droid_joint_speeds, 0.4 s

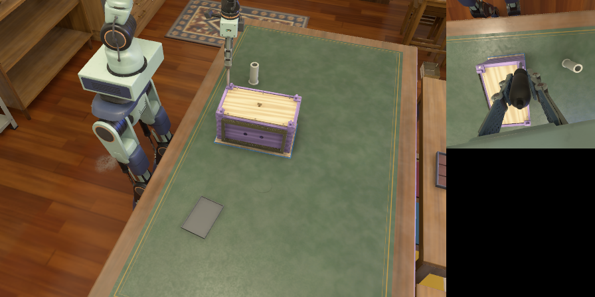R joints -15 13 11 121 -3 48 17, 376 164 1068, -2 -1 -100, -20 98 0, 30. Torso joints 447. Base. Camera 738 -1001 2000, -20 60 -77, 95 31 -1

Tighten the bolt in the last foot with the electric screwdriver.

[0.00, 0.03, 0.00, 0.01, -0.01, -0.04, 0.01, 1.00, 0.000, 0.000, 0.000, 0.000]
